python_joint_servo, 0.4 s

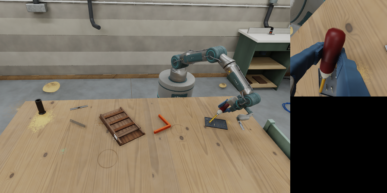R joints -23 56 66 2 97 69, 532 220 817, -58 -21 -79, 55 62 -57, 32. Torso joints 55. Base. Camera 1542 -480 1654, -82 10 -56, 10 99 3
arm.servo_j([-0.400, 0.970, 1.148, 0.028, 1.687, 1.213])
arm.gripper.move(0.032)
torso.move(0.055)
base.move(0.000, 0.000, 0.000)

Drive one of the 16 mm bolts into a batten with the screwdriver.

arm.servo_j([-0.400, 0.966, 1.175, 0.015, 1.667, 1.195])
arm.gripper.move(0.022)
